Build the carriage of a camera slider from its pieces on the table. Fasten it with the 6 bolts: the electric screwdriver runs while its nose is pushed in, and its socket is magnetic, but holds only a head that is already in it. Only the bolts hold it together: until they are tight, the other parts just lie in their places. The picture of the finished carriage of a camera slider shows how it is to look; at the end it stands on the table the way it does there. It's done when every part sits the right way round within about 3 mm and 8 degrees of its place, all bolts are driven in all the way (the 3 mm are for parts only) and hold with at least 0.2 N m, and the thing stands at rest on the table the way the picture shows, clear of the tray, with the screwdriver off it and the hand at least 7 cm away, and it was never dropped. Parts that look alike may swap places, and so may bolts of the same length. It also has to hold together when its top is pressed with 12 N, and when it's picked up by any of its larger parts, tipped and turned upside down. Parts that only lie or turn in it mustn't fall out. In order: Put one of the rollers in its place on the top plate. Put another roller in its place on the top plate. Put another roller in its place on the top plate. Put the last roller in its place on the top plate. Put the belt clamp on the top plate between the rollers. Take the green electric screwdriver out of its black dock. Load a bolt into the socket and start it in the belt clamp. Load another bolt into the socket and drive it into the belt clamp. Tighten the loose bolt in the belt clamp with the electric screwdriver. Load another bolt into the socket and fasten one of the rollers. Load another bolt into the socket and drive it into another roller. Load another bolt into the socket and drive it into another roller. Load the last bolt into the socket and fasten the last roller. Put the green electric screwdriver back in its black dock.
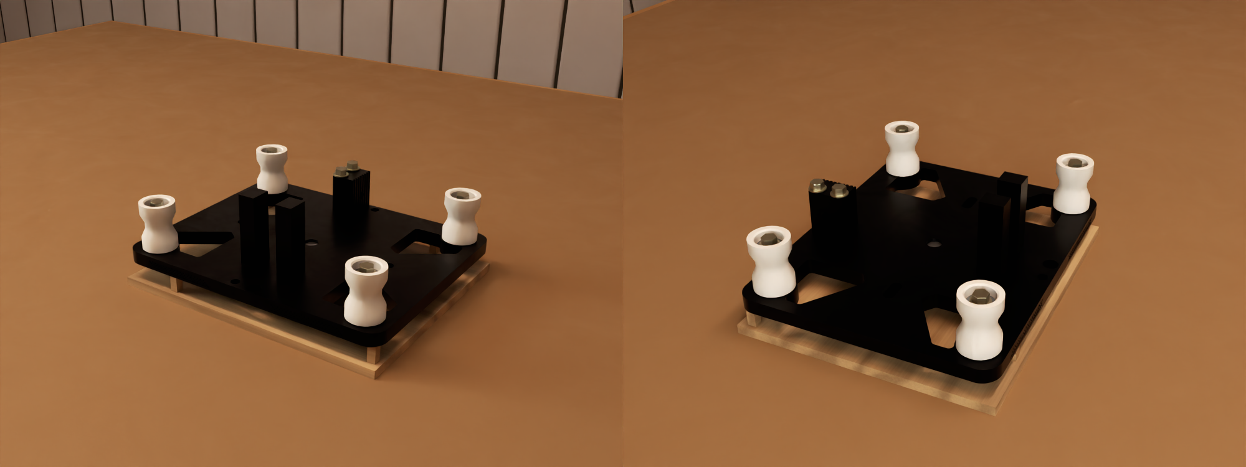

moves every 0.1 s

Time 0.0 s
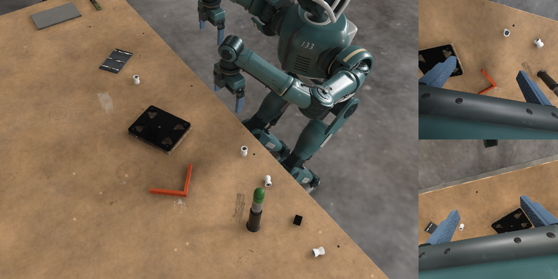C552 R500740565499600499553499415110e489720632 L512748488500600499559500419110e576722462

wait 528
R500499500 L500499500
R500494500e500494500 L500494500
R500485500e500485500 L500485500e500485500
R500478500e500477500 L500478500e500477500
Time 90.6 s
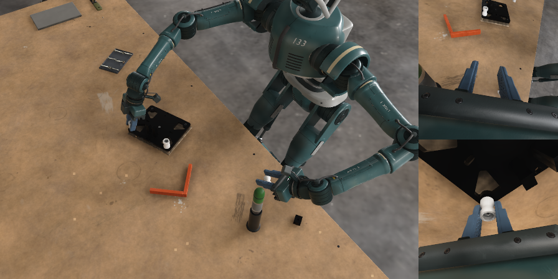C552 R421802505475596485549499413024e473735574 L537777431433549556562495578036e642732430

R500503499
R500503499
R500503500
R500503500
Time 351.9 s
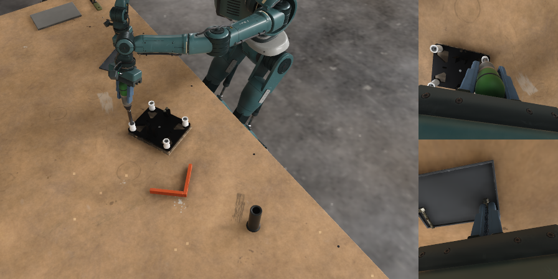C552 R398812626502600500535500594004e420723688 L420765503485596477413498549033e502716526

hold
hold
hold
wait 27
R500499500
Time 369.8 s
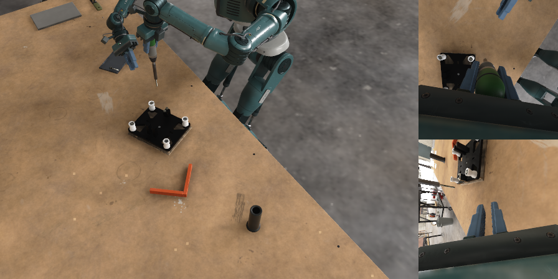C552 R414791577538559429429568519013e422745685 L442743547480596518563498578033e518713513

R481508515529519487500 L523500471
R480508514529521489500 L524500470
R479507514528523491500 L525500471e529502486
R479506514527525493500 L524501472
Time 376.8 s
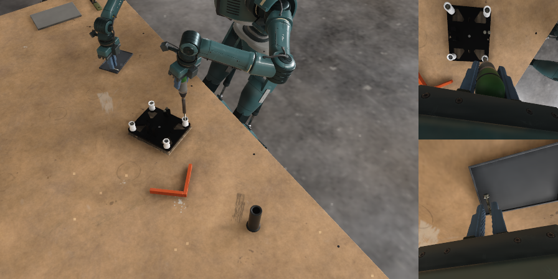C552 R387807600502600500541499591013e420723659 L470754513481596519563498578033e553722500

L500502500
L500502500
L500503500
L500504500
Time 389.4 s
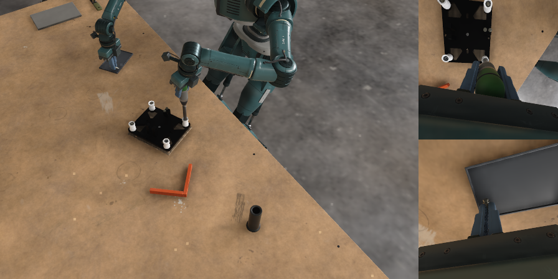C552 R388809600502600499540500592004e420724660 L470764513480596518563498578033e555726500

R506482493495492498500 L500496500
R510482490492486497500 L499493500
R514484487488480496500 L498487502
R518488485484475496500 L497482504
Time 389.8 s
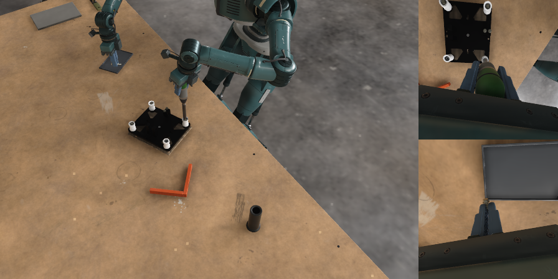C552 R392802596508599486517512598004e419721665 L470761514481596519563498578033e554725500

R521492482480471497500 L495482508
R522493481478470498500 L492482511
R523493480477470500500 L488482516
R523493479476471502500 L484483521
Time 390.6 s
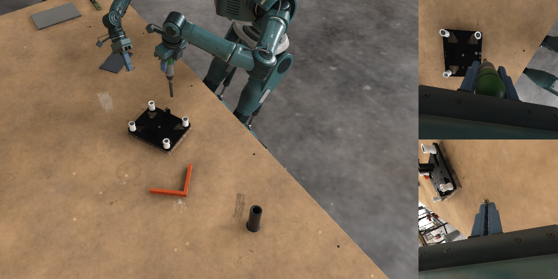C552 R411795578532573440443565550004e420736679 L456748531481596519563498578033e538720503

R522491481471478511500 L476487531
R522491481471480512500 L476486532
R522490482470482513500 L476486532
R522489482469483514500 L476487532499500501500
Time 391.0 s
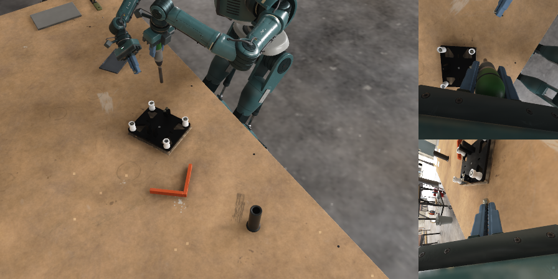C552 R420791569541550424423564501004e423749681 L446742545481596519563498578033e524716509

R521489482469486516500 L477488529e474487517
R521490482468488517500 L479490526
R521490483468490517500 L482492523
R520490484468493517500 L485496519
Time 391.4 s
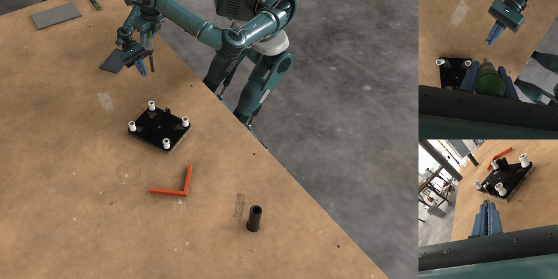C552 R429786562546522414414535463004e430764680 L437739556480596518563498578033e514711516

R518490486472495516500 L489499514
R515492488476497513500 L493502509
R510494491482498510500 L496503505
R507497494489499507500 L497504503
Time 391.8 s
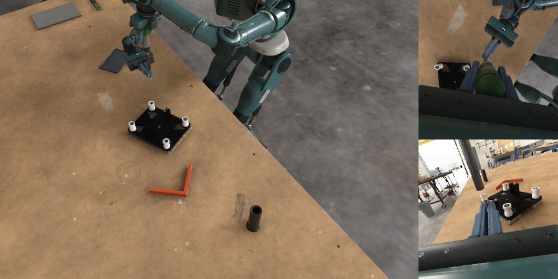C552 R435783557547503412412505453004e438775675 L434740560480596518563498578033e510711519

R504498497494500503500 L499504501
R502500499498500501500 L500504500
R500499500
hold
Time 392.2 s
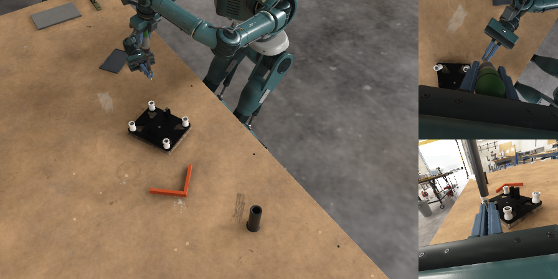C552 R436782557547501412412502453004e440777674 L434741560480596518563499578033e510712519

hold
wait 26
L501500500
L501502500
L501503500
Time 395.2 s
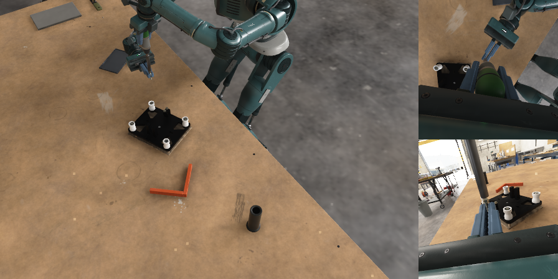C552 R436782557547501412412502453004e440777674 L434742560480596518563499578033e510712519

L501503500
L501502500
L500502500
L500502500
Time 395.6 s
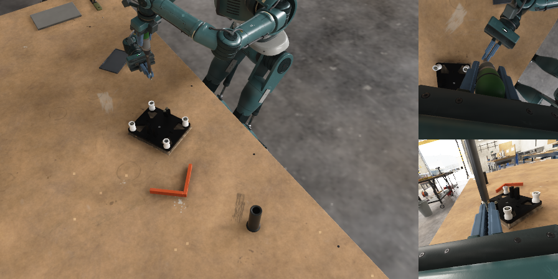C552 R436782557547501412412503453004e440777674 L434743560480596518563498578033e510713519

L500502500
L500502499500490500500
L500501498500477500500
L500500498500469500500
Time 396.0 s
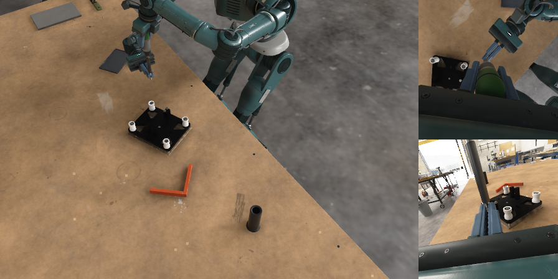C552 R436782557548501412412502452004e440777674 L434744559476596514545498589033e511713518

L500499499500467500500
L499500499499466500500
R500500500 L498500499500466499500
L498499498500466500500
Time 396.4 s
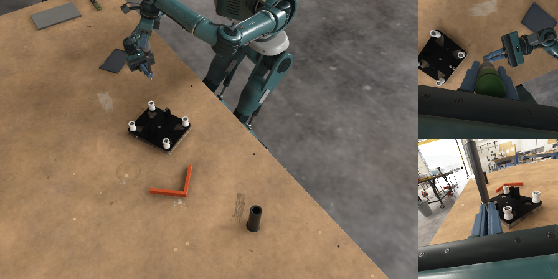C552 R436782557548501412412502453004e440777674 L433744558473596501496498600033e510710519

L499499497500466500500
L501499497500466501500
L501499498500467501500
L501499499499467500500
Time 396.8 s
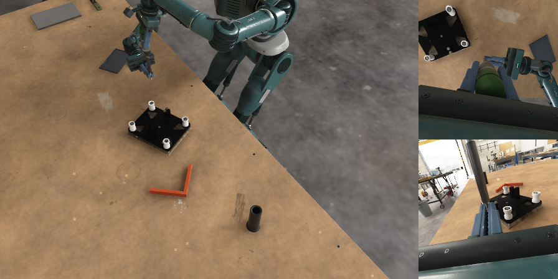C552 R436782557547501412412503453004e440777674 L434744556476596488449498586033e508707522

L501499499499466500500
L502499499500466501500
L502499498500467501500
L501499499500476500500
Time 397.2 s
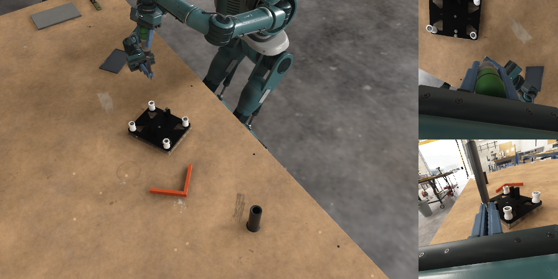C552 R436782557547501412412503453004e440777674 L435744555484596478415498553033e504705526

hold
hold
hold
L500499500500500501500
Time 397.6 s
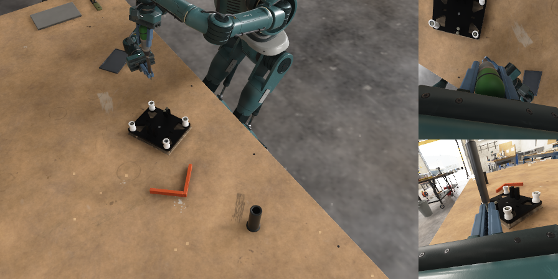C552 R436782557547501412412503453004e440777674 L435744555486596477413499549033e503704527

hold
hold
L500499500
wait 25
R500500500500500500515
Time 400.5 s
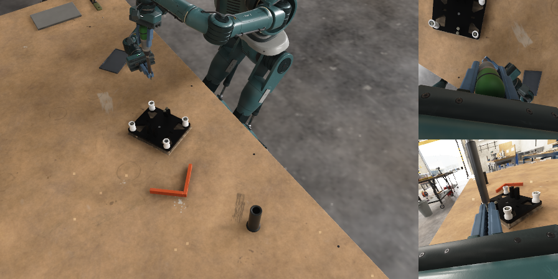C552 R436782557547501412412503453004e440777674 L435744555485596477413498549033e504704527

R500500500500500500509
hold
hold
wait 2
R500500501 L500498500
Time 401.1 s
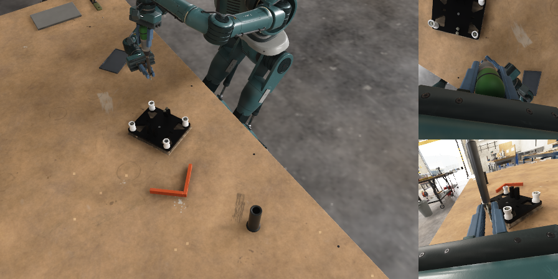C552 R436782557547501412412503453013e440777674 L435744555485596477413498549033e504704527

R499500503
R497500506
R493499514 L501498500
R490498522e496495518
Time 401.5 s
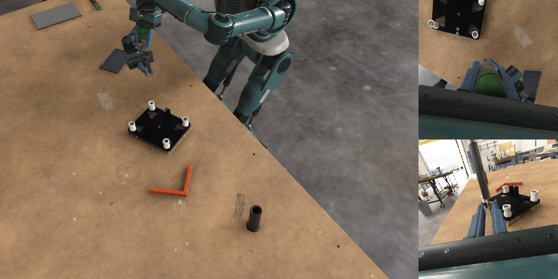C552 R433782561547501412412503453013e439776676 L435744555485596477413498549033e504704527

R487497530 L501498498
R484496537 L502498496
R481495543 L505498490
R481494546 L508498484
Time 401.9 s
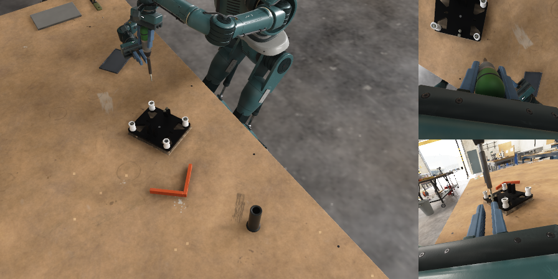C552 R426780578547501412412503453013e439773689 L437743552485596477413498549033e505704526

R481494547 L509499475
R481493547 L510500467
R480492547 L512500460
R481492547 L513500456
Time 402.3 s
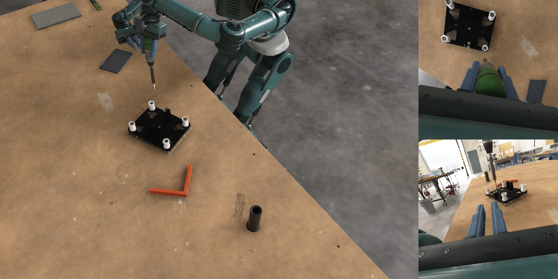C552 R418777598547501412412503453013e440768702 L441744537485596477413498549033e513706518

R481492549e502482526 L514501454
R481492549 L513501453
R480493549 L512501452
R479494547 L512501452
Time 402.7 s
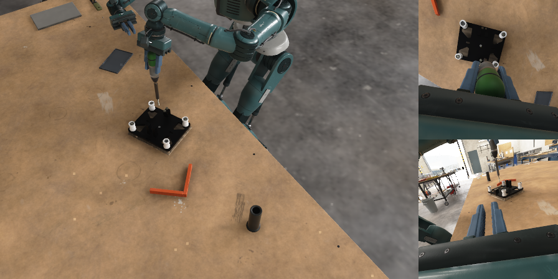C552 R409774619547501412412503453013e441761713 L447745517485596477413498549033e523708511

R482495541 L511501452501500500500
R486496534 L511501452
R491497524 L511500453
R495497514 L510500455e513499495
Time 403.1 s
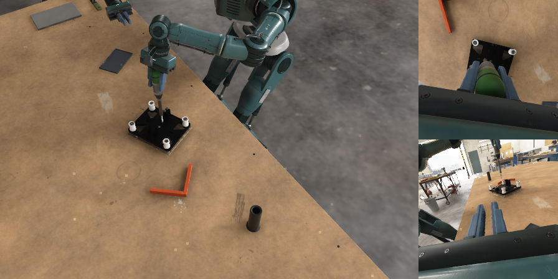C552 R404772632547501412412503453013e442756717 L451745496485596478413498549033e531710506

R498499507 L509502460
L508504467
L506507476
L504509484
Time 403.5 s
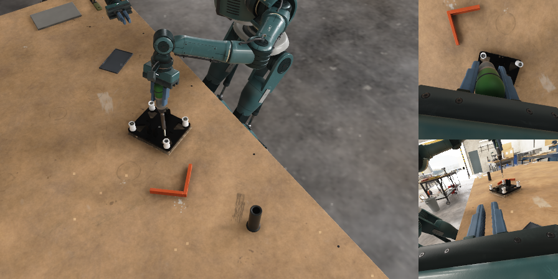C552 R404772633547501412412503453013e442756718 L454748483485596478413498549033e534711505

L502509492
L501508497
L501505500
L500503500
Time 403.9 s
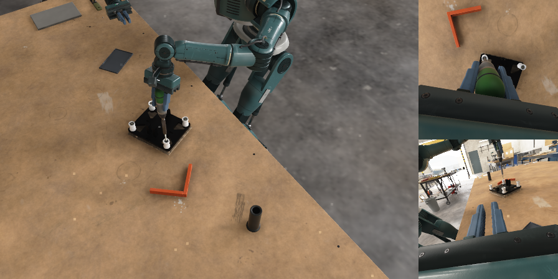C552 R404772633547501412412503453013e442756718 L455752482485596477413498549033e535713504

hold
hold
hold
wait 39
L500501501
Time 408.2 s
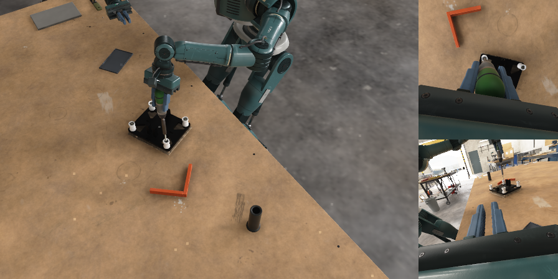C552 R404772633547501412412503453013e442756718 L455752482485596477413498549033e535713504

L501503501
L501504500
L501503500
L500502500
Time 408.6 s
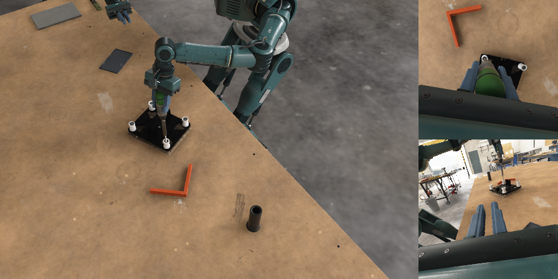C552 R404772633547501412412503453013e442756718 L455754482485596477413498549033e536714504

L500501500
L500501500
L500501500
L500502501
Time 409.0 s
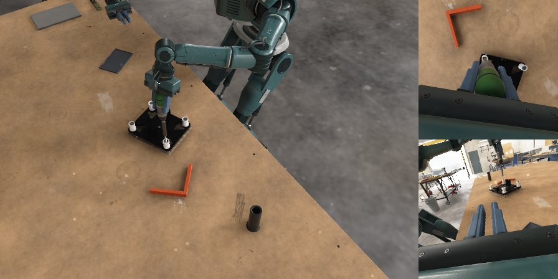C552 R404772633547501412412503453013e442756718 L455755481485596477413498549033e536714504

L500504501
L501505500
L501504500
L501504500
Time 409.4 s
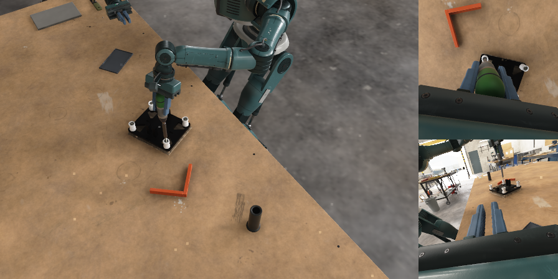C552 R404772633547501412412503453013e442756718 L455757482485596477413498549033e536715504

L501504500
L501505500
L500505501
L500504501
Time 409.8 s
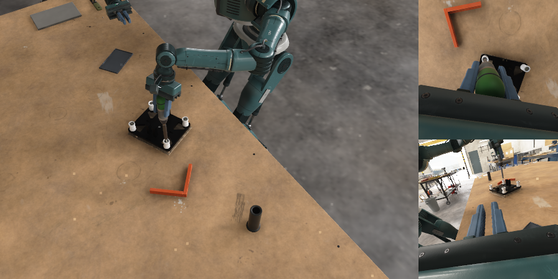C552 R404772633547501412412503453013e442756718 L455759482485596477413498549033e537716504

L500503500
L500503500
L500504500
L501503500
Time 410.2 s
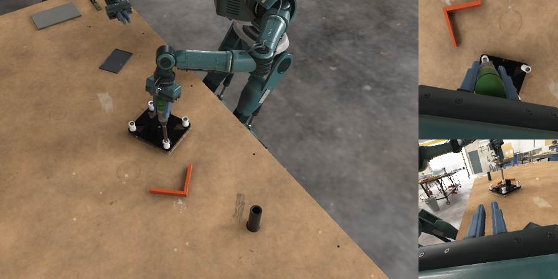C552 R404772633547501412412503453013e442756718 L455761482485596477413498549033e537717504

L501502500
L500502500
hold
L500501501
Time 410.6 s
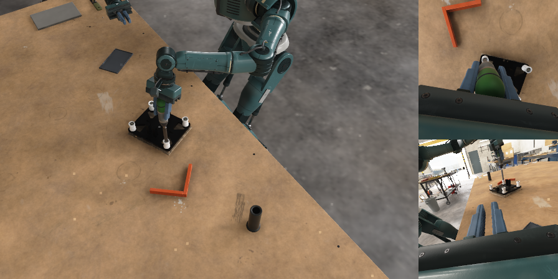C552 R404772633547501412412503453013e442756718 L455762482485596478413498549033e537717503

L500499500
hold
hold
hold
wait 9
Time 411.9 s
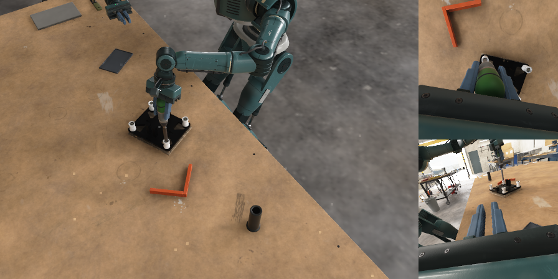C552 R404772633547501412412503453013e442756718 L455762482485596478413498549033e537717503

hold
L500500501
L500501501
L500503500
L500505499
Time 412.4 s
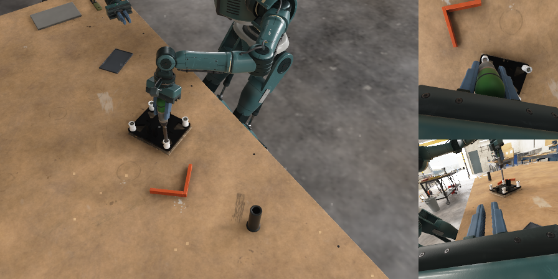C552 R404772633547501412412503453013e442756718 L455763482485596477413498549033e537717503

L500506499
L500506500
hold
hold
